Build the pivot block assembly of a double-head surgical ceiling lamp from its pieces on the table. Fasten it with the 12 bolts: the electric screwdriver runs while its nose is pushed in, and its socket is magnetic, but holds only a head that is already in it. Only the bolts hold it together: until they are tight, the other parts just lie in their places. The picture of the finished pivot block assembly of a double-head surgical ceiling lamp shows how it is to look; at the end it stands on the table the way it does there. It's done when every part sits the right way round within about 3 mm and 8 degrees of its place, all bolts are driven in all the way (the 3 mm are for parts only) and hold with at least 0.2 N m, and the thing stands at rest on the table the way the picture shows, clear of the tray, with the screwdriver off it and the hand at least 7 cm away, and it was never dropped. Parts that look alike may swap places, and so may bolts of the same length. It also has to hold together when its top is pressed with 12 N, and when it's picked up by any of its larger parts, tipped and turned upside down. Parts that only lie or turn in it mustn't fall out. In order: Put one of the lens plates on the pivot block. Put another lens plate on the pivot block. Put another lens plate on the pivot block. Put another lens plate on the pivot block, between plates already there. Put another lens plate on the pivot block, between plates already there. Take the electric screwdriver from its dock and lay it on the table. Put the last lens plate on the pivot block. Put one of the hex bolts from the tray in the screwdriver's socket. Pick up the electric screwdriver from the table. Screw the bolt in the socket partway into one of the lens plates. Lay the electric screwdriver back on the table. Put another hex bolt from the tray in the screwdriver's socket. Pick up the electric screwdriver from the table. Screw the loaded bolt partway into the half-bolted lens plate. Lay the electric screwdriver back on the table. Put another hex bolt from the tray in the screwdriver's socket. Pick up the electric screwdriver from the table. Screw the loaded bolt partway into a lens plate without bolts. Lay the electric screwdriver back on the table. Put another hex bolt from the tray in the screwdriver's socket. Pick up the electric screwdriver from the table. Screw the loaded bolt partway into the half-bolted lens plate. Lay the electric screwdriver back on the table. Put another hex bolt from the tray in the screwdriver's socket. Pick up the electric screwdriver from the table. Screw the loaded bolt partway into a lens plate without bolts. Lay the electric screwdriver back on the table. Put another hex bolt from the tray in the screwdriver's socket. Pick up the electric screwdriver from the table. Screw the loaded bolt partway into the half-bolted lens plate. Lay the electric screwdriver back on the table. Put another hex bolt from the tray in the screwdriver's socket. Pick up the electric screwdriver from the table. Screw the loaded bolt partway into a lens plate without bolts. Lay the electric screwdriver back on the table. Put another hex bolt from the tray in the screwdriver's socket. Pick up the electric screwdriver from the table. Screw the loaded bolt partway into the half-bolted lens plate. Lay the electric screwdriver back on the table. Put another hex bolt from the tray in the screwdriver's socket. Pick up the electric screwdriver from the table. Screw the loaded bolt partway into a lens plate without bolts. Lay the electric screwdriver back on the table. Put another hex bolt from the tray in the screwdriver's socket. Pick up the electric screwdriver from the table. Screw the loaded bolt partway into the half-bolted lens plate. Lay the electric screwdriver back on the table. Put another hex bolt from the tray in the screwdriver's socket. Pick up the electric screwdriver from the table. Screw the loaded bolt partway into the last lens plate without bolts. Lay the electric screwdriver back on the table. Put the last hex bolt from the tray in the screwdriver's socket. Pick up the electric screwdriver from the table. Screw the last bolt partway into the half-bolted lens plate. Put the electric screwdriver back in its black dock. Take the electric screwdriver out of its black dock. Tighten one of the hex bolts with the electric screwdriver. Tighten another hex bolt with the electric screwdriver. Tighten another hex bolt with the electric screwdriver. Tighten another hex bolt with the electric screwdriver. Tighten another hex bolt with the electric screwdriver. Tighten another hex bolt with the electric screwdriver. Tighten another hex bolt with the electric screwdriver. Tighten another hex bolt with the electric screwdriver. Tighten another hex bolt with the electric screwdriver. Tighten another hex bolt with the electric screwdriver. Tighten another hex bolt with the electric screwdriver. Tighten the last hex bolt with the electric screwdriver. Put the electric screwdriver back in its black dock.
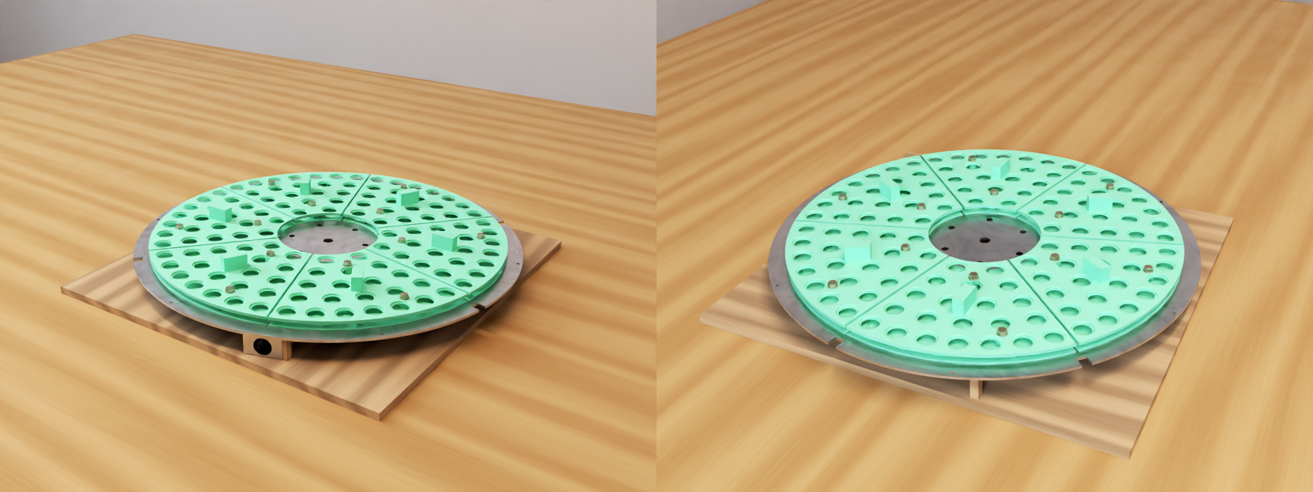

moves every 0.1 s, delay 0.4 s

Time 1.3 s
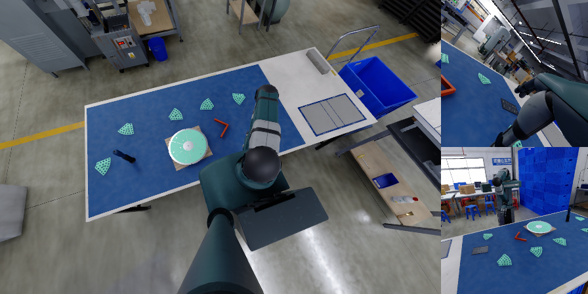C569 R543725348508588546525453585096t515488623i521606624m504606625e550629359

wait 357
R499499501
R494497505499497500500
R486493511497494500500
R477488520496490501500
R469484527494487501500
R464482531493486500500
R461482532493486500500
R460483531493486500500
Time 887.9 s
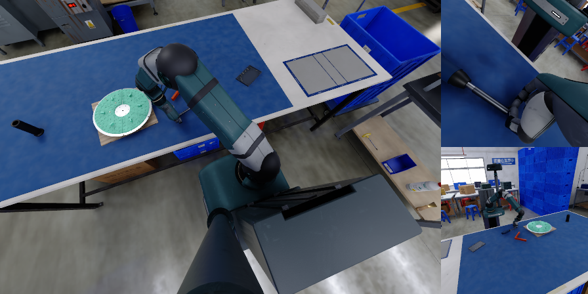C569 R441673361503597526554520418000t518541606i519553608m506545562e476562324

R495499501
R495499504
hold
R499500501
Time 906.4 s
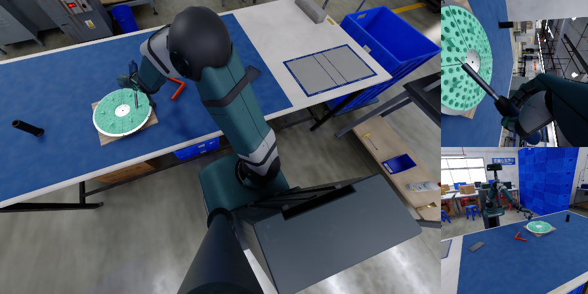C569 R399630382482566573402481493024t516529623i522568625m504569624e492540308

R465493484516491501500
R465494482516491501500
R464494481515492502500
R464494480514492502500
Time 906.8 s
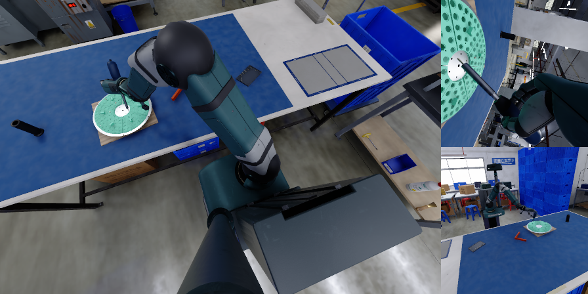C569 R384626378470546583405484474024t516529623i522568625m504569624e485544308

R463494478513493502500
R463494477512493502500
R462495477511493502500i498482494
R462496477511494502500
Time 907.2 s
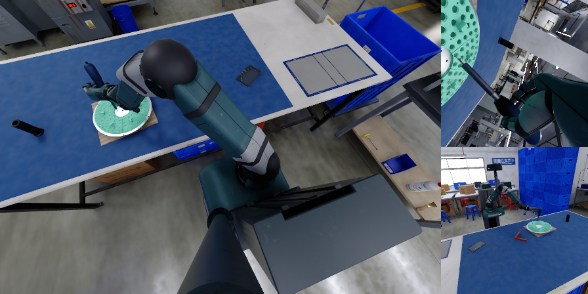C569 R368623371459527587409491460024t516529623i522568625m504569624e477549307

R467499480510495502500
R473503483508496502500
R481509487506497502500
R489515492t501524491
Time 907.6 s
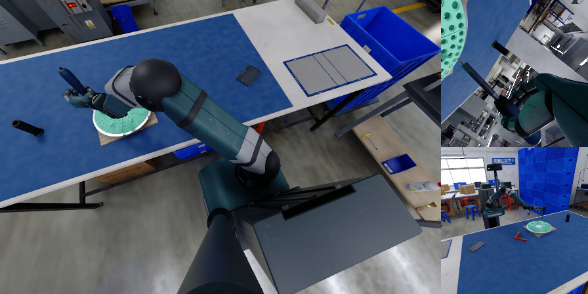C569 R352620363450511586413496450024t516529623i521568625m504569624e469557305

R495518496502499500500
R498515498
R499510499
hold
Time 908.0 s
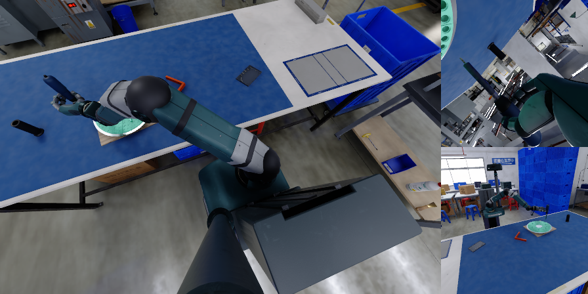C569 R342623357446500584416500446024t517529623i520568625m504568624e462565304

hold
R501499499t500524491
hold
hold
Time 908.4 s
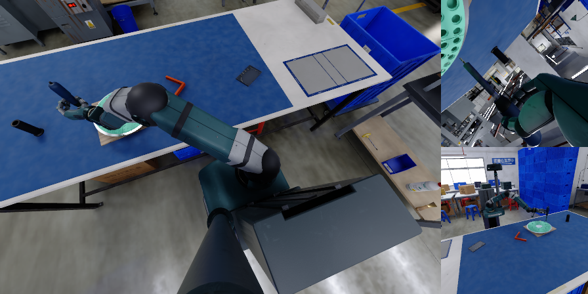C569 R341628356445499584416501445024t517529623i520568625m504568624e459570304

hold
hold
hold
hold
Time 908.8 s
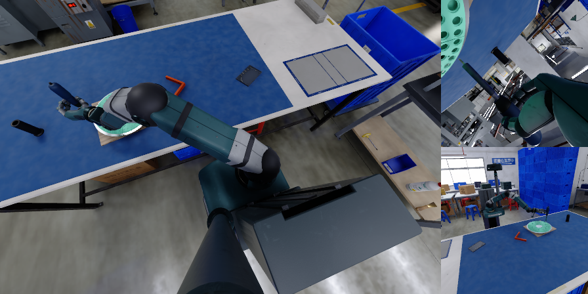C569 R341629356445499584416501445024t516529623i520568625m504568624e459570304

hold
hold
hold
hold
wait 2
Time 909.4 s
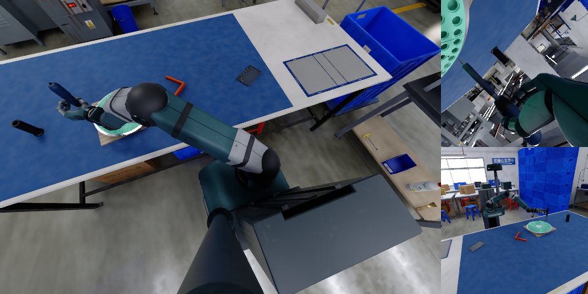C569 R341629356445499584416501445024t516529623i520568625m504568624e459570304

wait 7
Rt500524491
hold
hold
hold
hold
Rm501492497
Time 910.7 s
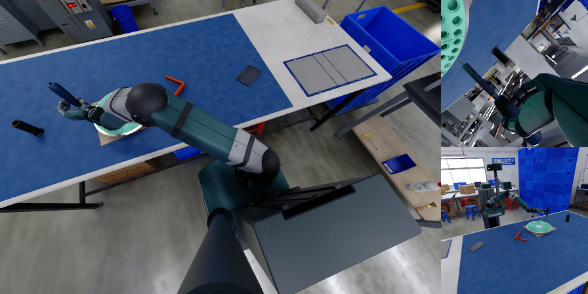C569 R341629356445499584416501445024t515529623i520568625m504569624e459570304

hold
Rt501524492
hold
hold
